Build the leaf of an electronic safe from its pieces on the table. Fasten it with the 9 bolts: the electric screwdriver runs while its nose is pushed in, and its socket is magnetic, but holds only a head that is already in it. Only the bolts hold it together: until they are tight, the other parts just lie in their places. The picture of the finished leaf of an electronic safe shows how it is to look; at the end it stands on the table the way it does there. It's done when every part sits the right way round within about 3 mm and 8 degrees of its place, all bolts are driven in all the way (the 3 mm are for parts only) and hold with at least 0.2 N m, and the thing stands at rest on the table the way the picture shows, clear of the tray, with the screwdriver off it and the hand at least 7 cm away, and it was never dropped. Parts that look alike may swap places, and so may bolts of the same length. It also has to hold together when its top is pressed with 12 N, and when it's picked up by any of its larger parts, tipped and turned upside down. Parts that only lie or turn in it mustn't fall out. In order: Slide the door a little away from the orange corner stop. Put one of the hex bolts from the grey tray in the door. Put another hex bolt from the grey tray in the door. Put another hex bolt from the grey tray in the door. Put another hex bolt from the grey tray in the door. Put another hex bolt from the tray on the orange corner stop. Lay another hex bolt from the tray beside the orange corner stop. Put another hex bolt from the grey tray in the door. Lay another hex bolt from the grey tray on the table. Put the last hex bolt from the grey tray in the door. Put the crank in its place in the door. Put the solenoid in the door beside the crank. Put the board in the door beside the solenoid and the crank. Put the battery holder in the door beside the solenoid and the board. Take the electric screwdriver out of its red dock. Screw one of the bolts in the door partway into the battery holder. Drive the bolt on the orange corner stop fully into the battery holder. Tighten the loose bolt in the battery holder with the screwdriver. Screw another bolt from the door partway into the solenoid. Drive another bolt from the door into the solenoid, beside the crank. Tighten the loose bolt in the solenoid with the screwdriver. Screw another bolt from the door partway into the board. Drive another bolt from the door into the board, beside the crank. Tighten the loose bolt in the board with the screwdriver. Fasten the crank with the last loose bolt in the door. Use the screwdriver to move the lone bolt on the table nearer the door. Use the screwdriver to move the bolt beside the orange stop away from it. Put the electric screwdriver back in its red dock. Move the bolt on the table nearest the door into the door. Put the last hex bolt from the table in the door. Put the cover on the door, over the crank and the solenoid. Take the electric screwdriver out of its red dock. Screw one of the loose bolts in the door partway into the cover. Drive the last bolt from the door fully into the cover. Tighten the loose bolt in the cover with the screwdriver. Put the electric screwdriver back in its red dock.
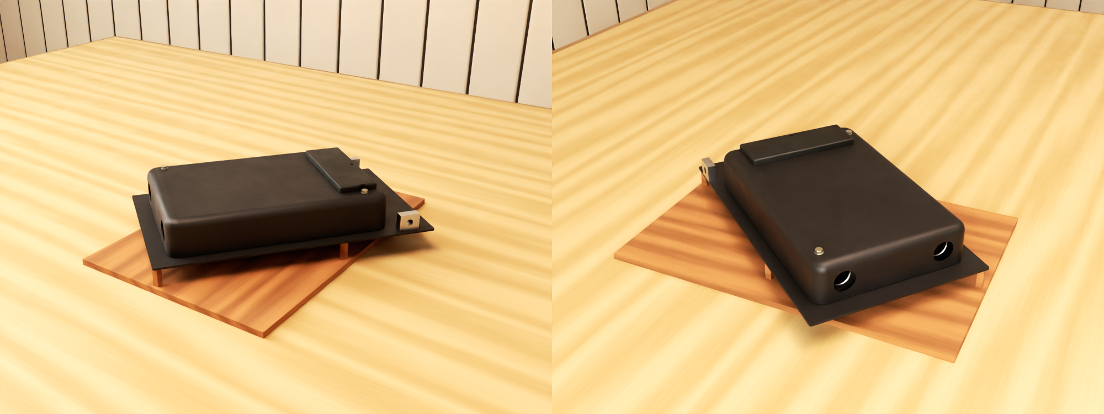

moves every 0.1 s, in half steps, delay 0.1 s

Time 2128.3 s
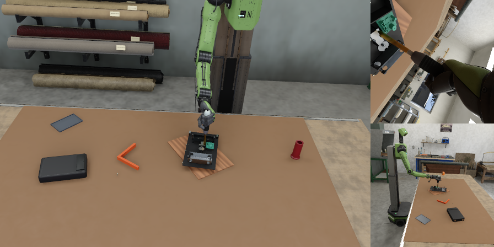C537 R526749576440509420580504440000t535564603i520538568m506537567r490535561e533723700

hold
R500510500
hold
hold
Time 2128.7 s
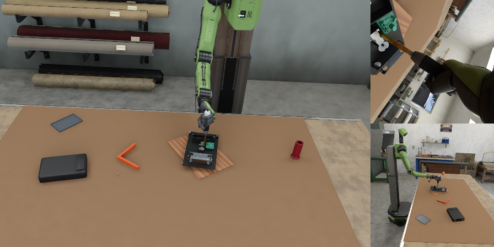C537 R526749576440509420580504440000t535564603i520538568m506537567r490535561e533723700

R498508500m499509491
hold
hold
hold
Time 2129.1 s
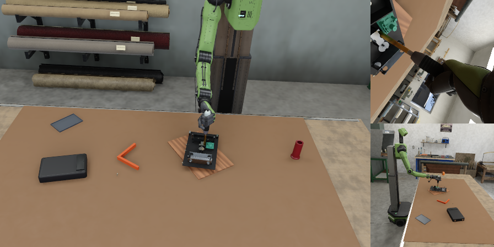C537 R526749576440509420580504440000t535564603i520538568m505537567r490535561e533723700

hold
Rm500509492
hold
hold
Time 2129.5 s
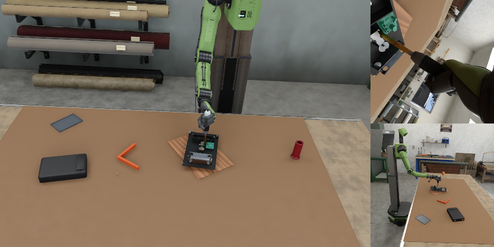C537 R526750576440509420580504440000t535564603i520538568m505537567r490535561e533723700

hold
Rm501509491
hold
hold
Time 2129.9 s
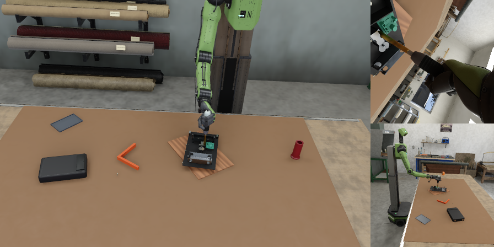C537 R526750576440509420580504440000t535564603i520538568m506537567r490535561e533723700

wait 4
Rr500509492
Rm500509492
hold
hold
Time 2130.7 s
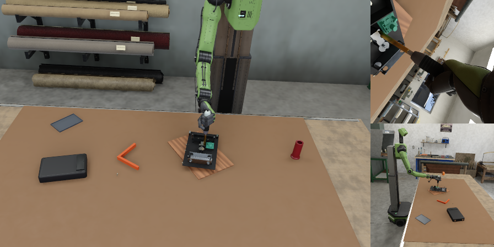C537 R526750576440509420580504440000t535564603i520538568m506537567r491534561e533723700

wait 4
Rm499509492
hold
Rr499510493
R498502500
R500502500
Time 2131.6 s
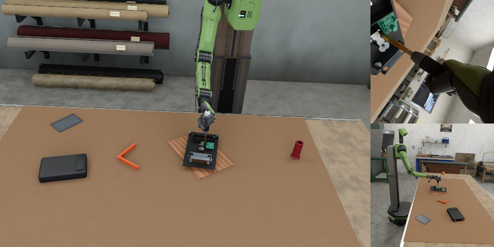C537 R526750576440509420580504440000t535564603i520538568m505537567r491534561e533723700

R500506500
Rm500509492
R498506500
hold
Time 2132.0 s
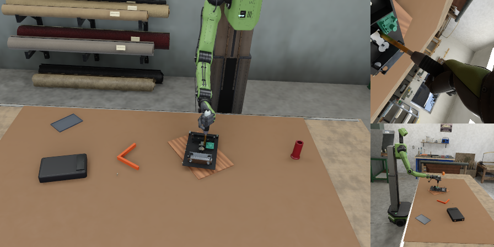C537 R526749576440509420580504441000t535564603i520538568m505537567r491535561e533723700

hold
R498508500m501509491
hold
R498508500
hold
R498508499
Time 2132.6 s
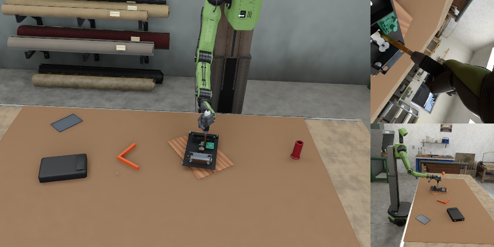C537 R526750577440509420580504441000t535564603i520538568m506537567r491535561e533723700

R498510499
hold
hold
Rm500509492
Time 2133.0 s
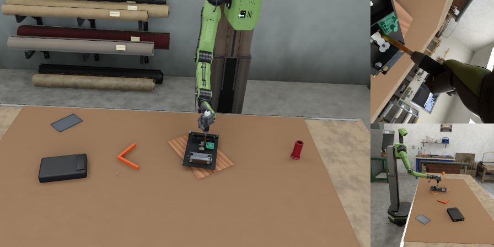C537 R526750576440509420580504440000t535564603i520538568m506537567r491535561e533723699

R498508499
hold
Rr499509492
hold
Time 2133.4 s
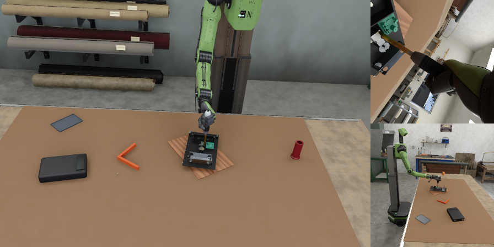C537 R526750576440508420580504441000t535564603i520538568m506537567r491535561e533723700

hold
Rr499509492
Rm499509491
R496510499
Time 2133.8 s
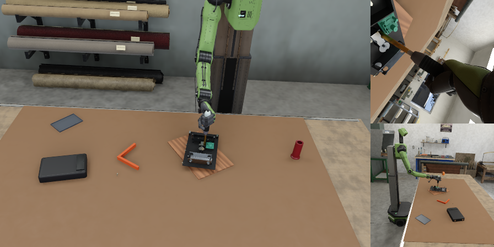C537 R526750576440509420580504441000t535564603i520538568m505537567r490534561e533723699

hold
Rm500509491
hold
hold
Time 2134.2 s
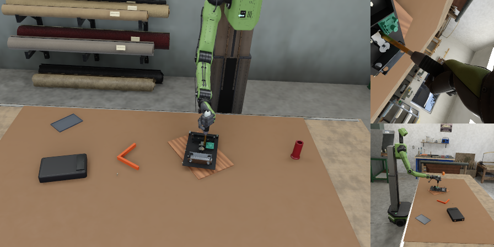C537 R526750576440509420580504440000t535564603i520538568m505537567r490534561e533723699

hold
hold
hold
Rm501509491
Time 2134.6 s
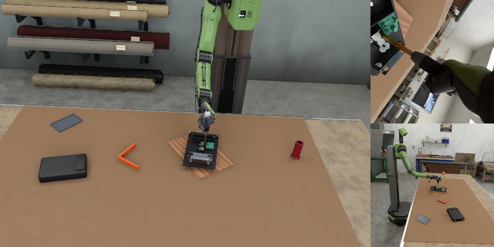C537 R526750576440509420580504440000t535564603i520538568m505537567r490534561e533723699

hold
hold
hold
hold
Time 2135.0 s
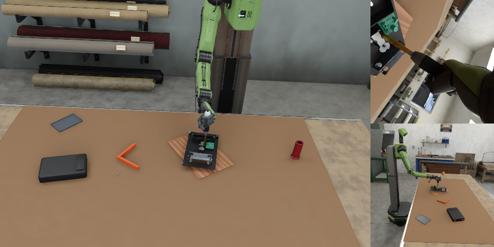C537 R526750576440509420580504440000t535564603i520538568m506537567r490534561e533723699

hold
hold
Rm500509492
hold
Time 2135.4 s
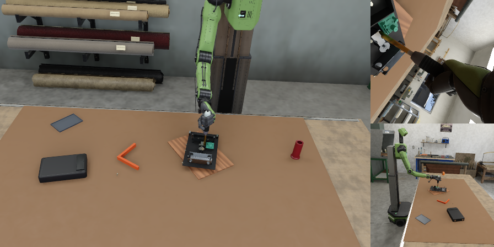C537 R526750576440509420580504440000t535564603i520538568m506537567r490534561e533723699

Rr500510492
hold
hold
hold
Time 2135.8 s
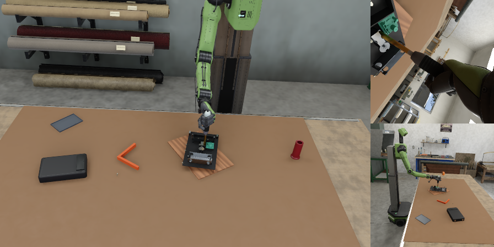C537 R526750576440509420580504440000t535564603i520538568m506537567r491534561e533723699

hold
hold
hold
hold
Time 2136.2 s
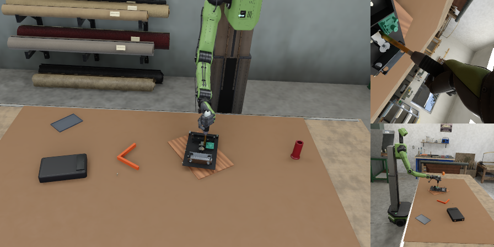C537 R526750576440509420580504440000t535564603i520538568m506537567r491534561e533723699

R498504500
R500500500
R500498502
R501496504
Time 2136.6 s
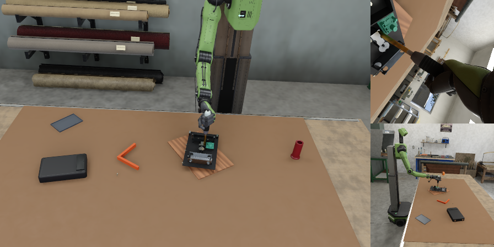C537 R526750576440509420580504441000t535564603i520538568m506537567r491534561e533723700

R501494504
R500492502m499509492
R502490501r499510493
R502488501
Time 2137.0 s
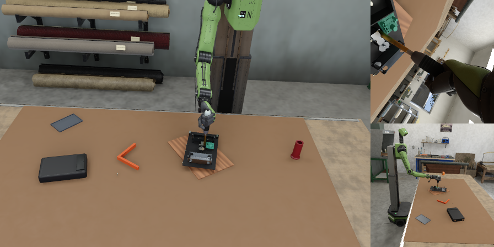C537 R526749577441508420580504441000t535564603i520538568m505537567r491534560e533724701

hold
hold
hold
hold
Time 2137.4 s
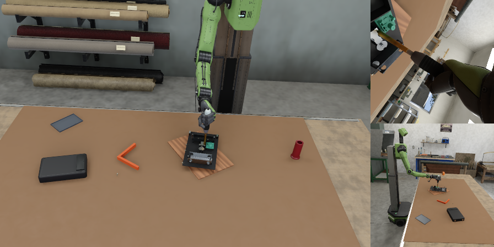C537 R526748577441508420580504441000t535564603i520538568m505537567r491535561e533724701

Rm500509491
Rr498510493
hold
hold
hold
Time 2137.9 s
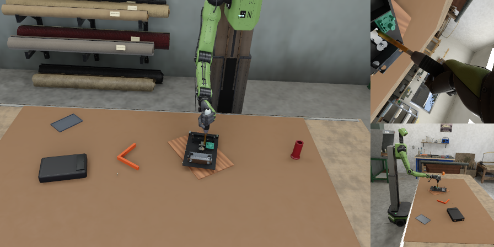C537 R526748577441508420580504441000t535564603i520538568m505537567r490535561e533724701

hold
hold
Rm501509492r500509492
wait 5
R502494500r499510493
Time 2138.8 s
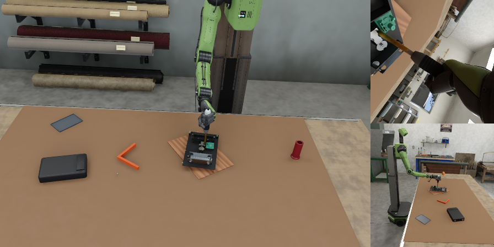C537 R526748577441508420580504441000t535564603i520538568m506537567r491534561e533724701

R500488500m499509491
R500484500i500507490
R500486500
R500490500
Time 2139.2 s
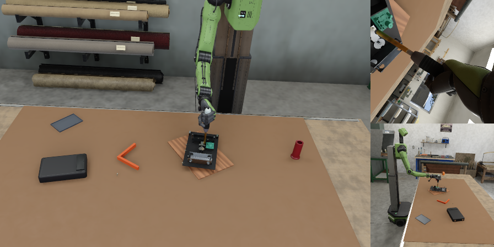C537 R526746577441508420580504441000t535564603i520538568m505537567r491535561e533724701

hold
hold
R502498501
Ri501507490
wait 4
Rm501509492
hold
hold
hold
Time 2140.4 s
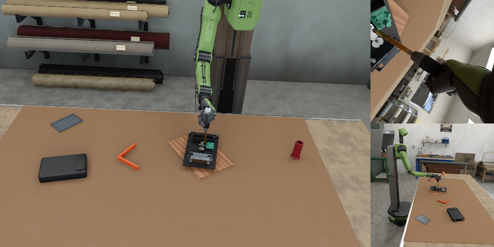C537 R526745577441508420580504441000t535564603i520538568m506537567r491534561e532724701

hold
hold
Rm500509491
hold
Rm499509491
hold
hold
hold
hold
hold
hold
hold
Ri501507490
hold
Rm500509492
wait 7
Rm501509491
hold
hold
hold
hold
hold
Rm500509492
Rr499509492
hold
Rm499509491
hold
hold
hold
hold
R499496502
R486484503501502498500
R477474505
R473470506
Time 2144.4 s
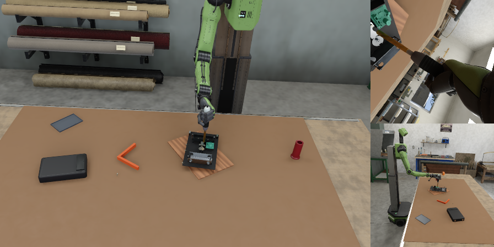C537 R524743577440509420580504440000t535564603i520538568m505537567r490534561e532724702

R479478507502502500500
R488486503i501507491r499510493
Rm500509492
hold
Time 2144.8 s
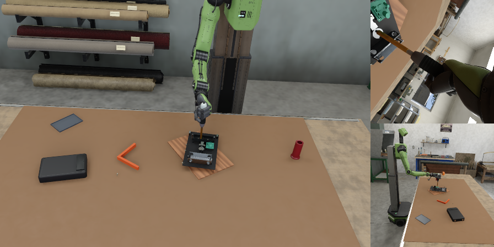C537 R520740578439509421579504439000t535564603i520538568m505537567r490534561e528724703

hold
hold
hold
R502498501
hold
hold
hold
hold
Ri501507490
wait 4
Rm501509491
hold
hold
hold
